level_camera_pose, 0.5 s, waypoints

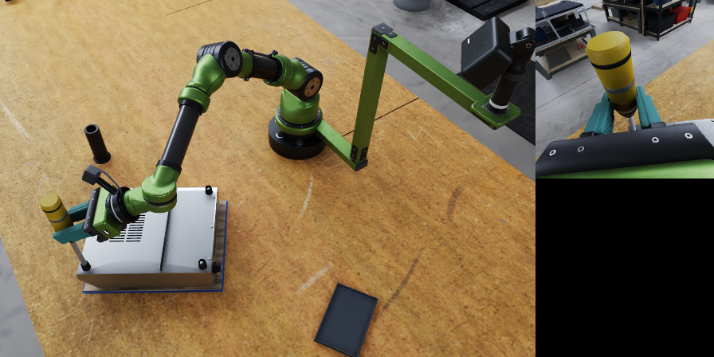R -401 777 553, -91 41 -6, -6 0 100, 36. Camera 997, 0 75 66, 100 1 0
R400694388409541494494500600036

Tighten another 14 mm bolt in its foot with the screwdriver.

R400695388409541494494500600026
